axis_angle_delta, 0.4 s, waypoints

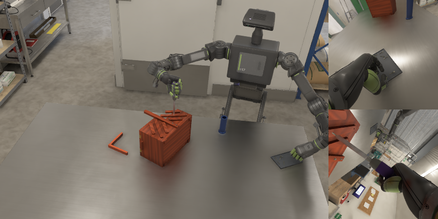R 657 -312 1130, 90 41 -17, -43 89 -12, 0, tips 35 63 103, 20 36 69, 5 35 69, -9 32 64, -21 39 54. L 493 358 782, -25 -16 -96, -53 84 0, 1, tips 18 -35 106, 19 -58 108, 7 -44 75, -10 -40 66, -21 -39 60. Base. Camera 1996 96 2090, -76 -27 -60, -34 94 1

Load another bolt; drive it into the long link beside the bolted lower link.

right position: 0.0 0.1 -0.3; rotation: -0.16 0.12 0.98 0.7; thumb: -0.1 0.2 -0.1; index: 0.1 0.8 -1.3; middle: 0.0 0.8 -1.0; ring: -0.2 1.1 -1.2; little: 0.1 0.0 0.0
left position: 0.0 0.0 0.1; gripper: 0.2; thumb: 0.0 0.0 0.0; middle: 0.0 0.0 0.0; ring: 0.0 -0.1 0.0; little: 0.0 0.0 0.0
base: 0.0 0.0 0.0
